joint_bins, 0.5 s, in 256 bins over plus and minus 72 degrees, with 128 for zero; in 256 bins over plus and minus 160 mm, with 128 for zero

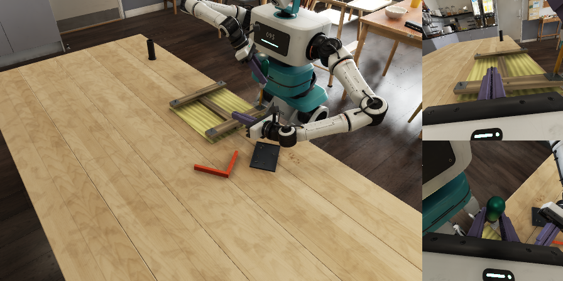R joints 110 21 -93 112 -45 58 134, 257 93 178, -37 50 -79, 80 60 1, 32. L joints 54 67 -73 99 -19 53 -100, 439 126 88, 7 -98 -18, -100 -7 0, 2. Torso joints 225. Base. Camera 1138 889 839, -46 -61 -65, -80 60 -1

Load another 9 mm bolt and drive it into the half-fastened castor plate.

129 127 131 125 130 132 126 0 128 128 128 128 128 128 128 0 128 128 128 128
